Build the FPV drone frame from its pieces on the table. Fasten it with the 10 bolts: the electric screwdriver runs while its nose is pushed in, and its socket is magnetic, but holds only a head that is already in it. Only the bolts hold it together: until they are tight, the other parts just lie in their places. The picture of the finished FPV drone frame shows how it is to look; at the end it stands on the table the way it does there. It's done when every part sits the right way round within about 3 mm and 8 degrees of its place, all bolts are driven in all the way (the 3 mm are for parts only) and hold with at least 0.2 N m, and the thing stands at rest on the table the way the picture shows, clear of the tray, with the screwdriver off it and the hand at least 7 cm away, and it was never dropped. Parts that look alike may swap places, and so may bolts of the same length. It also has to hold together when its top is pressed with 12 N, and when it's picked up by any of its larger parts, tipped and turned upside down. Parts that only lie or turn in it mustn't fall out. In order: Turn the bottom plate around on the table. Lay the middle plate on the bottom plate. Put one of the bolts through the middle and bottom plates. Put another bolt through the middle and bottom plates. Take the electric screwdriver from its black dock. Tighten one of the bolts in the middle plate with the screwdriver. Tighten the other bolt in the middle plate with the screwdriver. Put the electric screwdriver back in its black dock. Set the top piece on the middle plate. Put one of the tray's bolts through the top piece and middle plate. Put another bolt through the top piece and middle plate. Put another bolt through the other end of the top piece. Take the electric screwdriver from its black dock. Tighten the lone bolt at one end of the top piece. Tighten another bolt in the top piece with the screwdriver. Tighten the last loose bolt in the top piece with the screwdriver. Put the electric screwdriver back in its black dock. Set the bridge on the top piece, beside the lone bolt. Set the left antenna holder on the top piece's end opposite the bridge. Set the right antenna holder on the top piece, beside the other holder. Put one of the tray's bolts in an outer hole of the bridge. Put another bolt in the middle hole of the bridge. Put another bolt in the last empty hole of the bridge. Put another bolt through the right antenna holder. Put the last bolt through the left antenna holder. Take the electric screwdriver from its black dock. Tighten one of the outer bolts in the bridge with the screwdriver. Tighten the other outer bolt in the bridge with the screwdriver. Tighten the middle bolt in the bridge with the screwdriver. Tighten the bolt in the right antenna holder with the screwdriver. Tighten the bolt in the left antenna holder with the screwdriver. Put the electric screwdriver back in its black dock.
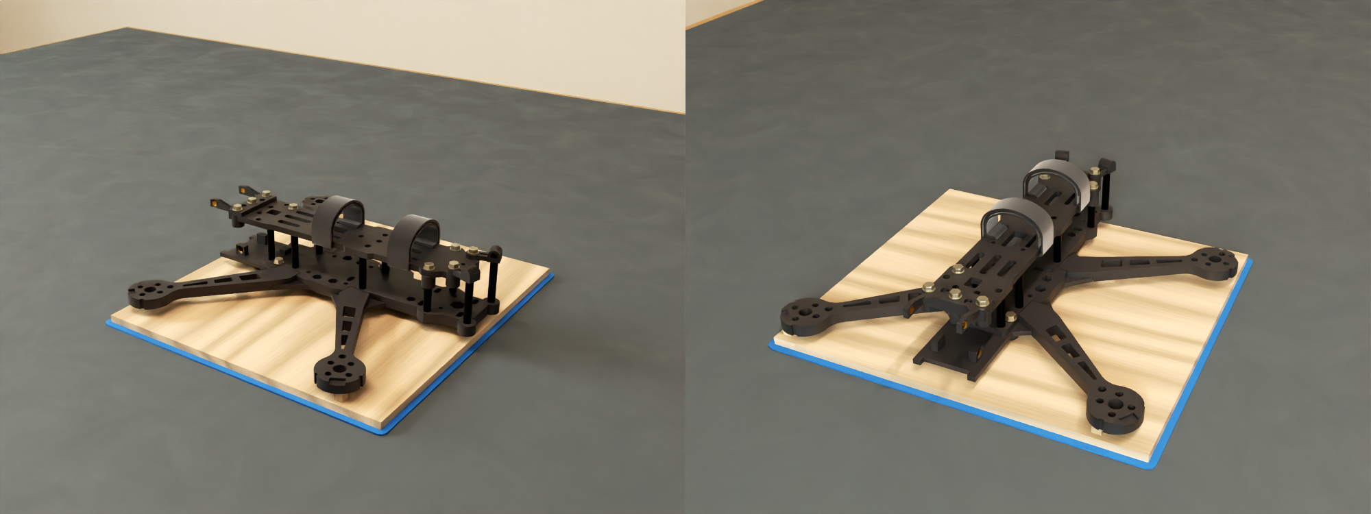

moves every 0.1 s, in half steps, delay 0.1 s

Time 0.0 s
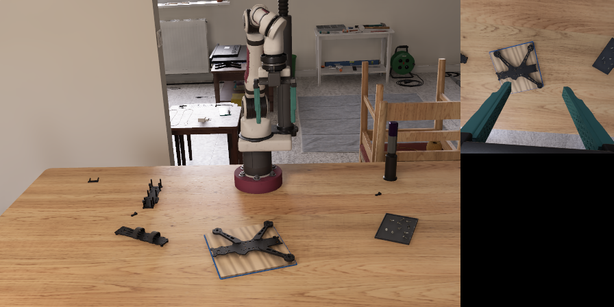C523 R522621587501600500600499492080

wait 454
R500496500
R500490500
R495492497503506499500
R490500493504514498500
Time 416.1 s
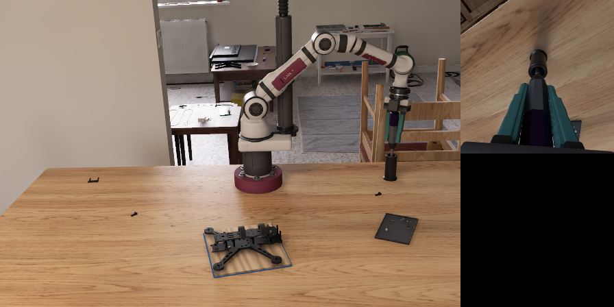C523 R626672672488598487579501438028

R497436486500504500500
R494446469502508501500
R493464447500512500500
R490480426499516502500
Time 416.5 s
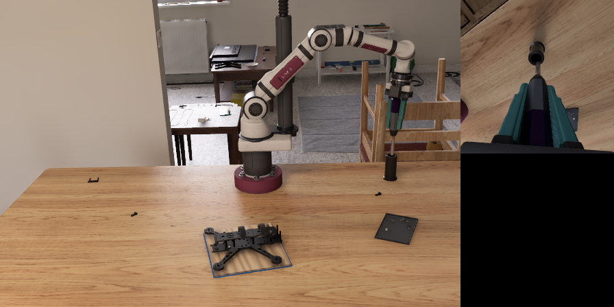C523 R625659665488599488575501434028

R484490409499518502500
R478496401499520502500
R471498396498522499500
R466498400497522501500
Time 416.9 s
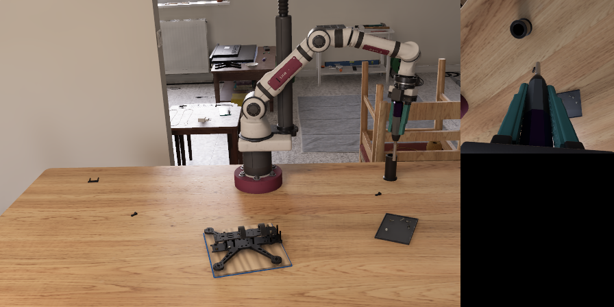C523 R620658645486599491565502424028

R462498402499522502500
R457500403499522502500
R452500403497522501500
R447500406497522501500
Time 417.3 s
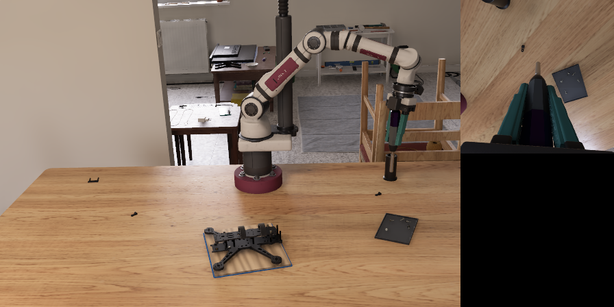C523 R612658627485599493553502415028

R441500409499524502500
R437500411499524502500
R435500415499522502500
R430500419497522501500
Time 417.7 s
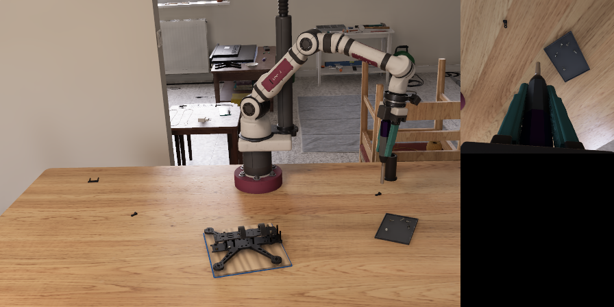C523 R600658608483599496538502408028

R425502422497522501500
R421502427499524502500
R416500431499524502500
R414500435499522502500
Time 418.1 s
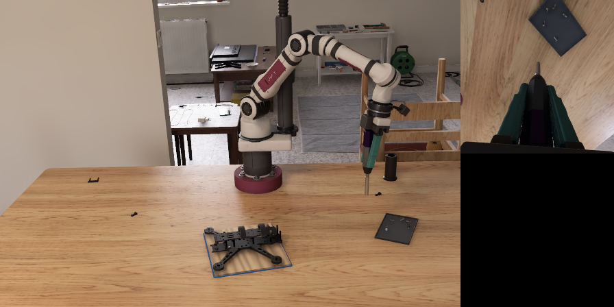C523 R584658592483599498522502402028

R411500440499522502500
R408500443499524502500
R405500448499524502500
R403500454499522502500
